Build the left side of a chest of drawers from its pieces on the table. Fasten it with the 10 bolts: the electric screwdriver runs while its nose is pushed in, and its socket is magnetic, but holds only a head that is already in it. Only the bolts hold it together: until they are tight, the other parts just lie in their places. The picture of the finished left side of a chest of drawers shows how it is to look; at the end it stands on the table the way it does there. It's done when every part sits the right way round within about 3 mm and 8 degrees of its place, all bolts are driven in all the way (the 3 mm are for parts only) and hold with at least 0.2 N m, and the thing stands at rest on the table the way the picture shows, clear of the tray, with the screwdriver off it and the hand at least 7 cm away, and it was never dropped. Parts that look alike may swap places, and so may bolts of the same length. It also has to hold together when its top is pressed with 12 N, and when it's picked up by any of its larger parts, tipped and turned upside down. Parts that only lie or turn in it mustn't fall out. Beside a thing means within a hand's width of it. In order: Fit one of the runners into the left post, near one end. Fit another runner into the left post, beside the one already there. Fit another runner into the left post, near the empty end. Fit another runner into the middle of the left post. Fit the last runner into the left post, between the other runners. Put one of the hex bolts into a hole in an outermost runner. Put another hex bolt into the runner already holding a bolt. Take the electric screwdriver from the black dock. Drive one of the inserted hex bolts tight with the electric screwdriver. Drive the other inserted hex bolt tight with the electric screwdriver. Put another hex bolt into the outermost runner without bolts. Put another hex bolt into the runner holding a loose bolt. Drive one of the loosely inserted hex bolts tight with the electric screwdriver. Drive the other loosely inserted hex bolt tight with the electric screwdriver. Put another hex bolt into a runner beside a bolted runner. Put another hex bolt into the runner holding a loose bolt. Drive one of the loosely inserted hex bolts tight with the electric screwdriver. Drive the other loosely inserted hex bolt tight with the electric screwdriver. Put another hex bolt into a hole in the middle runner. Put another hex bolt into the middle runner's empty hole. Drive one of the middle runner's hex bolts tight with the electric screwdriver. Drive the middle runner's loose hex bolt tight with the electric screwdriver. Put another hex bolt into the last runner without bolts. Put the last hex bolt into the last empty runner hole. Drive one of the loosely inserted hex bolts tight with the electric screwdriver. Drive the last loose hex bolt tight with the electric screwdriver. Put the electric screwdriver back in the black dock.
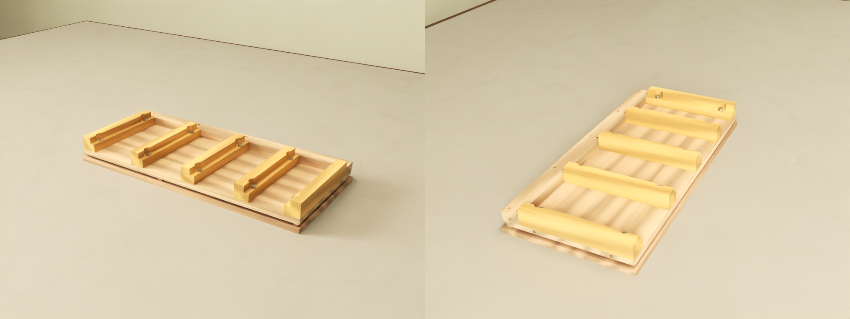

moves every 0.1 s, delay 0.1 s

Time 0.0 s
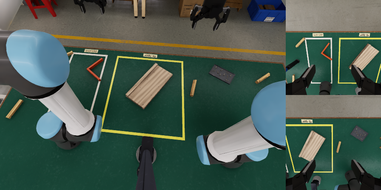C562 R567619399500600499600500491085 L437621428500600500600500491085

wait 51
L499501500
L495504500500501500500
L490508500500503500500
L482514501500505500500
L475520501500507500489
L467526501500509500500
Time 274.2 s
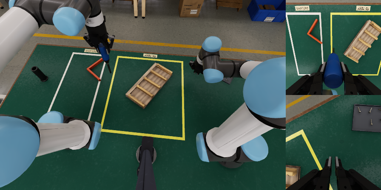C562 R587694395512596525586502448008 L452637381500600501600500491035

R552503515513499491500
R552503515513499491500
R553502515513499490500
R550503515512499491500
R545505513511499492500
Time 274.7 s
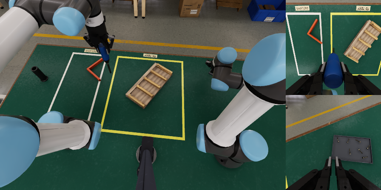C562 R616695404525585547587501451008 L452637381500600501600500491035

R536507511510500493500
R525506508508500495500
R516506505505500496500
R508505503
R503503501501500499500
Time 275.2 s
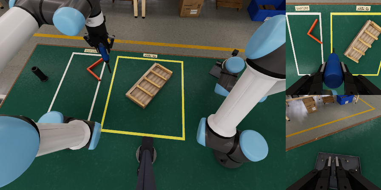C562 R631698409532576557587500451008 L452637381500600501600500491035

R501501501
hold
hold
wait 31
R500500499
R499501497
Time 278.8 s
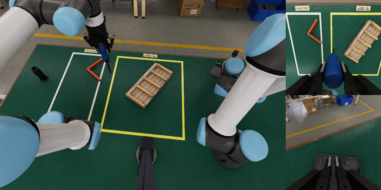C562 R631699409532575558587500452008 L452637381500600500600500491035

R497503495
R495505491
R494507487
R493509487
R493511488
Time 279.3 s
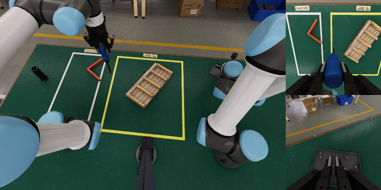C562 R629701405532575558587500452008 L452637381500600501600500491035

R495511491
R497509495
R499508498
R500505500
R500504501
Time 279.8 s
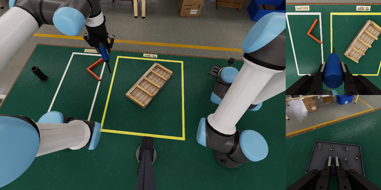C562 R627706401532575558587500451008 L452637381500600501600500491035

R500502501
hold
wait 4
R501502501500500500495
hold
hold
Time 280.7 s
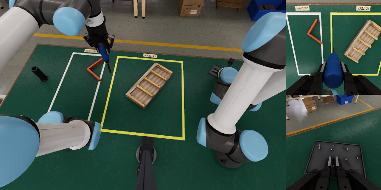C562 R627707401532575558587500452002 L452637381500600501600500491035

hold
hold
hold
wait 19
R500500500
R500497500
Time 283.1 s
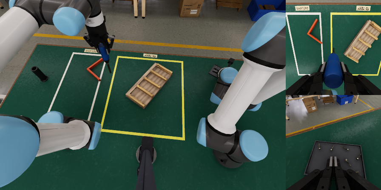C562 R627707401532575558587500451002 L452637381500600500600500491035

R500493500
R498489499
R493486496498500502500
R487485494496500503500
R477488491493501505500
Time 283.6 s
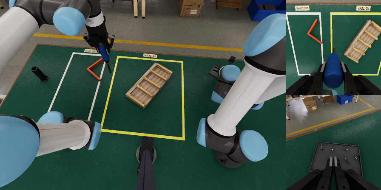C562 R624701400531577556587501452002 L452637381500600500600500491035

R467492487490501506500
R459495483488501507500
R454498481487501509500
R452500480486501510500
R451500480485501510500
